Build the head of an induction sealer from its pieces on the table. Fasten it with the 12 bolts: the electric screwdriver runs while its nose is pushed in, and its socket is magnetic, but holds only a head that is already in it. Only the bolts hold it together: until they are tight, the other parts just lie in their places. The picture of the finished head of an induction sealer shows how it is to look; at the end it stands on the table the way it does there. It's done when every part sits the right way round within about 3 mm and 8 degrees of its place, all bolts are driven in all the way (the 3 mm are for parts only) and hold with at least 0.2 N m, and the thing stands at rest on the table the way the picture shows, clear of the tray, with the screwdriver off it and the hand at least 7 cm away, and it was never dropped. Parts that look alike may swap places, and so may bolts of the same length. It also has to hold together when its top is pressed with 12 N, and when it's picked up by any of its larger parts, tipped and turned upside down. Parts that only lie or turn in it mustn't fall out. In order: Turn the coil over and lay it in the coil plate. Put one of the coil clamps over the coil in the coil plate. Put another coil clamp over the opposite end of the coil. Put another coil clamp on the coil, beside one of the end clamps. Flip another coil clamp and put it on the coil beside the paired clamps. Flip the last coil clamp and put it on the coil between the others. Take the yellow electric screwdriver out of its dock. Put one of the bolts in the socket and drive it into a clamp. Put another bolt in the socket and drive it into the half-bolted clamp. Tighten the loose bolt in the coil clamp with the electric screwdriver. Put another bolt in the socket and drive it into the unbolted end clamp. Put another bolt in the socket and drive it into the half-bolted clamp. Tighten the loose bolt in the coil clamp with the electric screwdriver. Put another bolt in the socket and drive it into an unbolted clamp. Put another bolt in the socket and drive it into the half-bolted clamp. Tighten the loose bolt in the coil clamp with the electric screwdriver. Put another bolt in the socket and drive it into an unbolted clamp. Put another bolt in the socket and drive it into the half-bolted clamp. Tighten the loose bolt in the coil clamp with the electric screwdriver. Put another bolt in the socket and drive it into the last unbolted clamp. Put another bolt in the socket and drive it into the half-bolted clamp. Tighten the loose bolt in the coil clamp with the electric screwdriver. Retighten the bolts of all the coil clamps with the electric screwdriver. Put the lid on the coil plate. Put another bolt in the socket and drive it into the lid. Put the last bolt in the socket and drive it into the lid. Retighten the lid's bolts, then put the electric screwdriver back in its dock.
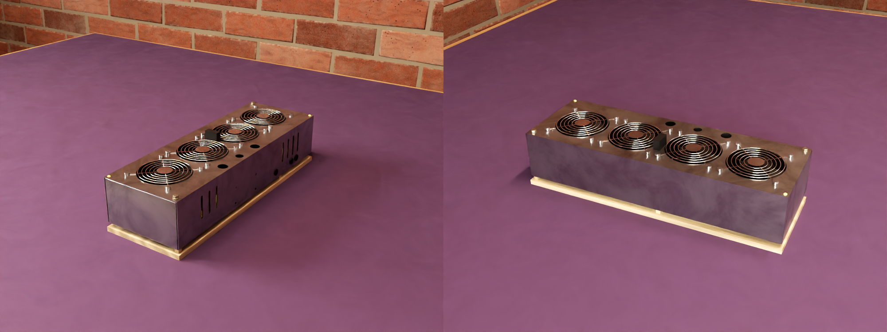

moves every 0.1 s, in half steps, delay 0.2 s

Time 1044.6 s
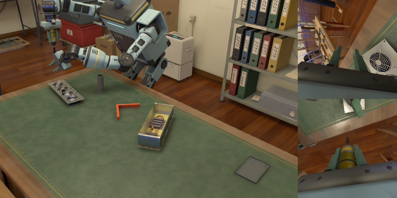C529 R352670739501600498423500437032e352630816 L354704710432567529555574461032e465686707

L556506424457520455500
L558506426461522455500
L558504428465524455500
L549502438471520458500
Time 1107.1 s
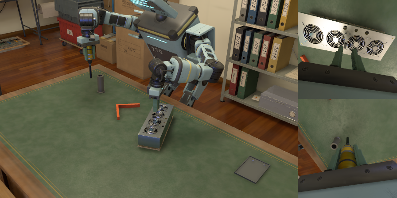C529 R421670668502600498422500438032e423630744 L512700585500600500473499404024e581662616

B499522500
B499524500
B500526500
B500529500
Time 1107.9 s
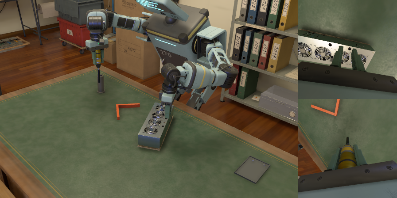C529 R436670652501600498422500438032e439630728 L527701570500600500473500404024e597662600

B500537500
B500538500
B499539500
B499539500
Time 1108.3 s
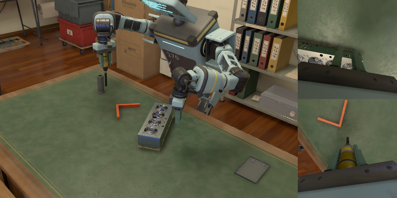C529 R446670643501600498422500438032e447630720 L537700560500600500473499404024e605662591

B500539500
B500540500
B500540500
B499539500
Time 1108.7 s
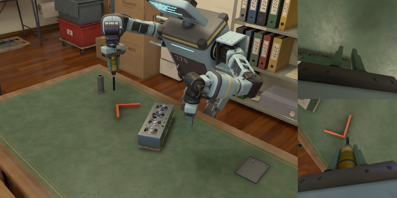C529 R459670629501600498422500438032e462630704 L550700546499600500473499404024e620662576

B499538500
B499538500
B500537500
L500500500 B500535500
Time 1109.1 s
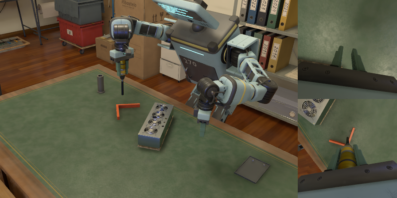C529 R471670617501600498422500438032e474630693 L563701534499600500473499404024e632662564

B500534500
B499532500
B499530500
B500528500
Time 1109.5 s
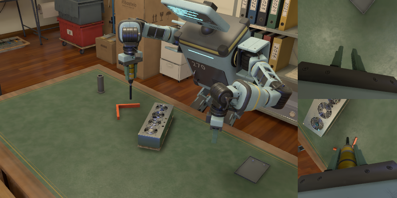C529 R481670607501600498422500438032e482630684 L572701525500600500473500404024e640662556

B500526500
B500524500
B500522500
B500519500
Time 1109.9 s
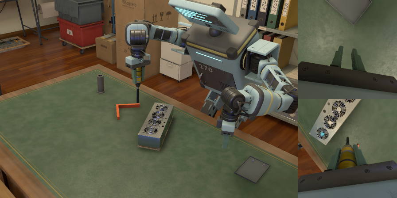C529 R490670598501600498422500438032e493630674 L582701515499600500473500404024e651662545

B500515500
B500512500
B500510500
B499507500
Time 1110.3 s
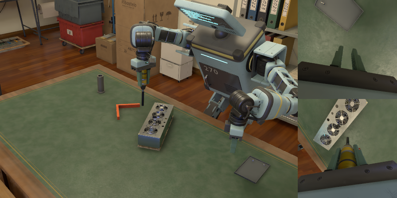C529 R496670592501600498422500438032e498630669 L587701509499600500473500404024e656662540

B499504500
hold
hold
hold
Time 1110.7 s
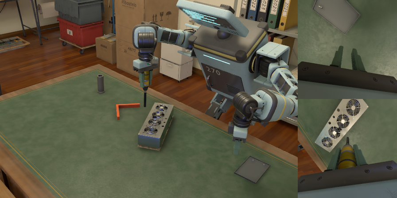C529 R498670590501600498422500438032e499630667 L589701508499600500473500404024e657662539

hold
hold
hold
hold
hold
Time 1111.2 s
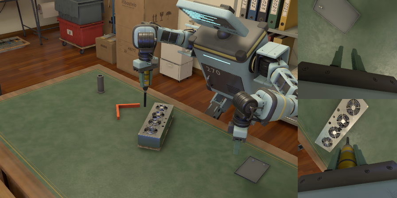C529 R498670590501600498422500438032e499630667 L589701508500600500473500404024e657662539

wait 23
L500500500500502500485
L506504504502508500500
L511508511502518498500
L524518522506538496500
L536528531508556497500
L543536539512572497500
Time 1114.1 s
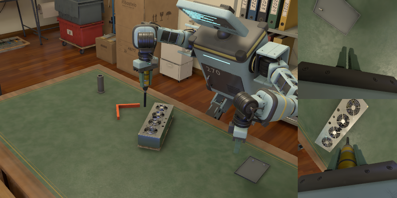C529 R498670590501600498422500438032e499630667 L590702509500600501463501407007e660663539

L549542546516582497500
L552544550518586497500
L552544550518586501500e547504512
L552542548520586504500
